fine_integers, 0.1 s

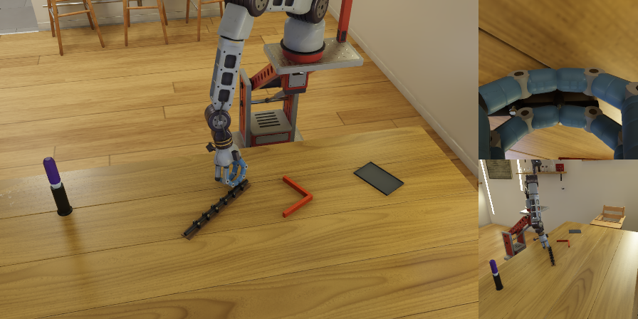R 639 -367 18, 21 16 -96, -61 79 0, 0, tips 18 -6 129, 18 4 129, -18 7 130, -18 -7 130. Base. Camera 1802 -615 1125, -75 17 -64, 22 98 1
63909,-36684,1829,-9242,27276,1255,0,1843,-568,12913,1842,436,12912,-1842,704,13040,-1842,-658,13046,0,0,0

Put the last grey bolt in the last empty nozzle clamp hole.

63937,-36681,1845,-9105,27317,1235,0,1843,-670,12914,1842,486,12863,-1842,554,12840,-1842,-508,12846,0,-17,0
